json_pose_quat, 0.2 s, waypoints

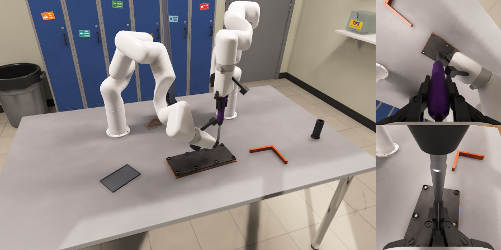R 431 76 97, -23 78 -58, 96 28 0, 2. L 422 101 300, 1 0 -100, 61 -79 1, 30. Camera 1318 -363 816, -80 28 -54, 32 95 2
{"right": {"position": [0.431, 0.076, 0.097], "rotation": [0.364, -0.534, -0.712, -0.274], "gripper": 0.002}, "left": {"position": [0.422, 0.101, 0.300], "rotation": [0.002, 0.946, 0.325, 0.005], "gripper": 0.030}}

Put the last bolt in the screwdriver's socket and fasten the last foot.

{"right": {"position": [0.432, 0.072, 0.097], "rotation": [0.364, -0.533, -0.712, -0.275], "gripper": 0.017}, "left": {"gripper": 0.000}}
